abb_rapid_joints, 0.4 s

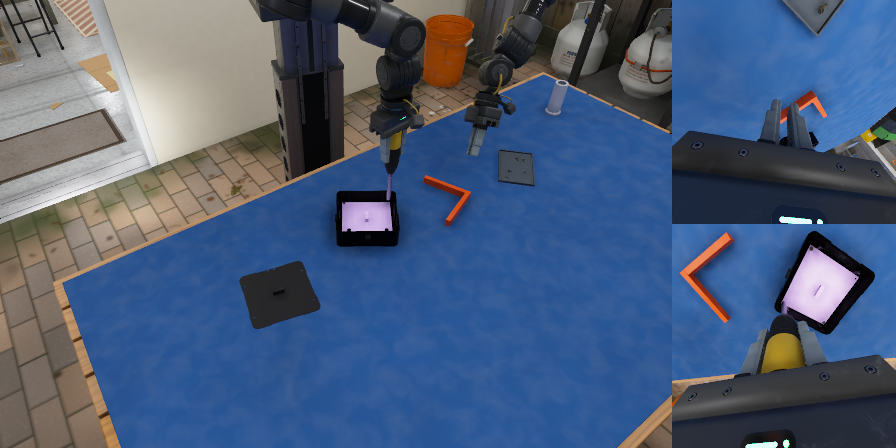R joints 92 -9 -118 85 -62 4 -16, 473 31 181, 1 0 -100, 34 -94 0, 36. L joints 54 65 -108 113 -9 -23 9, 407 309 71, 39 -38 -84, 88 -11 46, 10. Torso joints 848. Base. Camera 1324 -397 873, -68 23 -70, 33 94 -2
T_ROB_R: MoveAbsJ [92.2,-8.6,-117.9,85.1,-62.1,3.9,-15.7], vmax, fine, tool0;
T_ROB_R: g_MoveTo 35.9;
T_ROB_L: MoveAbsJ [53.7,64.7,-108.0,113.1,-9.2,-23.1,8.6], vmax, fine, tool0;
T_ROB_L: g_MoveTo 10.2;
Set_torso [848.3];
Set_base [0.0,0.0,0.0];

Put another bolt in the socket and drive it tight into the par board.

T_ROB_R: MoveAbsJ [92.4,-8.5,-117.7,85.4,-62.2,4.0,-15.5], vmax, fine, tool0;
T_ROB_R: g_MoveTo 0.2;
T_ROB_L: MoveAbsJ [60.1,65.9,-107.5,110.0,-26.6,-20.9,46.9], vmax, fine, tool0;
Set_torso [847.4];
Set_base [0.2,0.0,0.0];
